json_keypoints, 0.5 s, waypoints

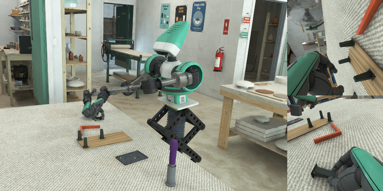R 540 -249 15, -41 58 -71, 81 58 0, 2, tips 16 33 124, 16 57 125, 7 44 66, -9 40 58, -21 41 53. L 623 75 123, -3 82 -58, -100 -2 2, 20, tips 15 -23 125, 15 -71 126, 6 -44 74, -10 -40 66, -21 -39 60. Base. Camera 1165 1543 686, -49 -84 -25, -87 49 5
{"right": {"points": [589.1, -317.6, 99.4, 530.6, -255.0, 14.7, 548.6, -242.1, 14.6], "thumb": [15.9, 33.2, 124.2], "index": [16.4, 57.1, 125.4], "middle": [6.5, 43.7, 65.6], "ring": [-9.4, 40.3, 58.2], "little": [-21.3, 40.5, 52.9]}, "left": {"points": [626.1, -23.0, 191.9, 602.9, 74.7, 123.2, 642.5, 75.5, 122.5], "thumb": [14.8, -22.7, 124.7], "index": [15.4, -71.0, 125.7], "middle": [5.8, -43.6, 74.0], "ring": [-9.5, -39.9, 65.9], "little": [-21.2, -39.2, 59.8]}, "base": [0.0, 0.0, 0.000]}

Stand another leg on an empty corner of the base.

{"right": {"points": [587.7, -318.0, 139.2, 530.1, -254.8, 54.5, 546.4, -243.1, 54.4], "thumb": [16.7, 44.7, 120.6], "index": [17.8, 45.4, 121.7], "middle": [6.6, 44.7, 62.7], "ring": [-10.0, 43.2, 55.8], "little": [-21.4, 42.0, 50.8]}, "left": {"points": [625.9, -22.9, 192.0, 602.9, 74.7, 123.3, 642.3, 75.5, 122.5], "thumb": [15.0, -22.4, 124.7], "index": [14.9, -71.0, 125.6], "middle": [5.7, -43.5, 74.0], "ring": [-9.6, -39.9, 66.1], "little": [-21.0, -39.2, 59.8]}}
